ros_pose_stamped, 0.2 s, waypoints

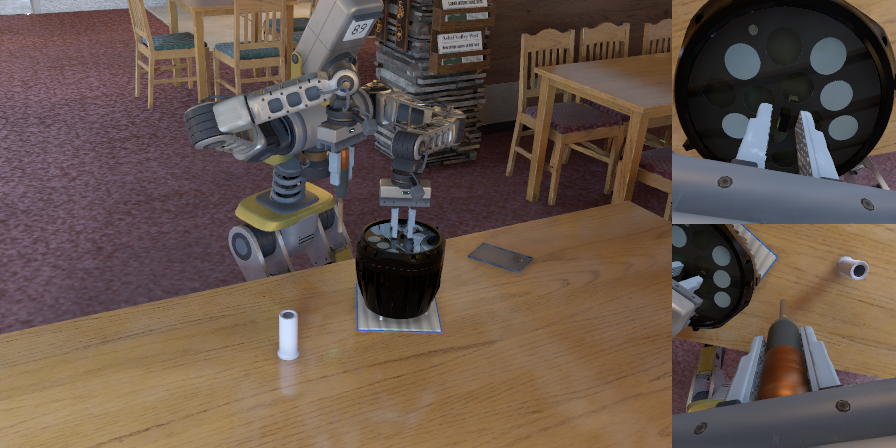R 371 -270 367, 0 0 -100, 9 -100 0, 31. L 426 -118 202, 0 -1 -100, -74 -67 0, 24. Base. Camera 1382 -1405 991, -60 67 -44, 74 68 2
right_pose: {position: {x: 0.3710, y: -0.2703, z: 0.3665}, orientation: {x: -0.999, y: -0.043, z: -0.001, w: 0.001}}
right_gripper: {position: 0.0306}
left_pose: {position: {x: 0.4264, y: -0.1179, z: 0.2023}, orientation: {x: 0.913, y: -0.407, z: 0.003, w: 0.002}}
left_gripper: {position: 0.0235}
base: {forward: 0.0000, left: 0.0000, turn_left: 0.000}

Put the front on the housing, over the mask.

right_pose: {position: {x: 0.3708, y: -0.2702, z: 0.3675}, orientation: {x: -0.999, y: -0.043, z: -0.001, w: 0.001}}
right_gripper: {position: 0.0000}
left_pose: {position: {x: 0.4276, y: -0.1163, z: 0.2183}, orientation: {x: 0.915, y: -0.403, z: 0.003, w: 0.002}}
base: {forward: -0.0001, left: 0.0000, turn_left: 0.000}
